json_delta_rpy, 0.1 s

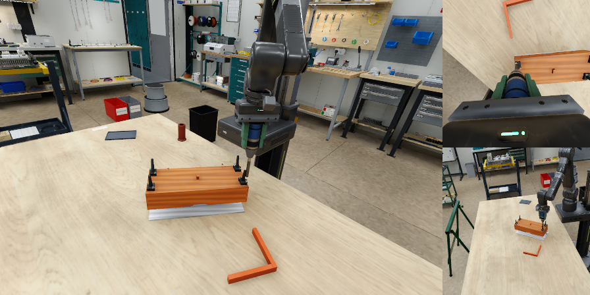R 383 239 266, 0 0 -100, 83 -55 0, 36. Base. Camera 856 570 552, -64 -61 -48, -71 70 7

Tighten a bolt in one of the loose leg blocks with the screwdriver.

{"arm": {"position": {"x": 0.3, "y": -0.1, "z": -1.4}, "grip": 0.24}}
